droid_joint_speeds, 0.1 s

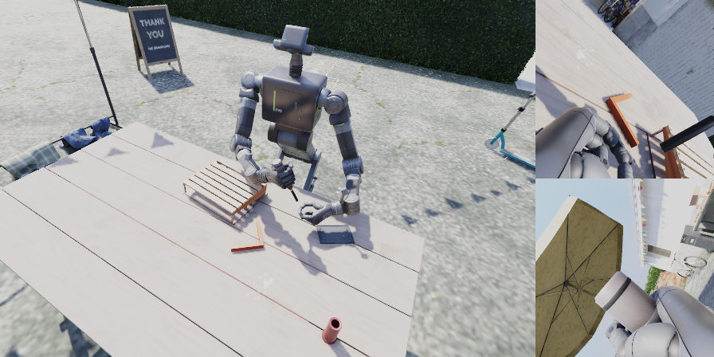R joints 43 -7 -42 67 147 -36 -9, 488 213 315, -42 75 51, 90 42 12, 0, tips 37 65 102, 20 35 72, 6 33 72, -9 29 68, -21 28 67. L joints 10 30 7 86 100 -67 19, 472 241 92, -7 -99 -13, -98 4 21, 0, tips 18 -40 106, 19 -52 108, 6 -45 63, -10 -43 56, -22 -41 51. Torso joints 270. Base. Camera 1292 431 948, -70 -29 -65, -42 90 5

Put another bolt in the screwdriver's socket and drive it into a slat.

[0.00, -0.03, 0.00, -0.03, 0.00, 0.00, -0.02, 1.00, 0.000, 0.000, 0.000, 0.000, 0.000, 0.000, 0.000, 0.000, 0.000, 0.000, 0.000, 0.000, 0.000, 0.000, 0.000, 0.01, 0.01, 0.00, 0.02, 0.00, 0.00, 0.03, 1.00, 0.000, 0.000, 0.000, 0.000, 0.000, 0.000, 0.000, 0.000, 0.000, 0.000, 0.000, 0.000, 0.000, 0.000, 0.000, 0.000, 0.000, 0.000, 0.00]
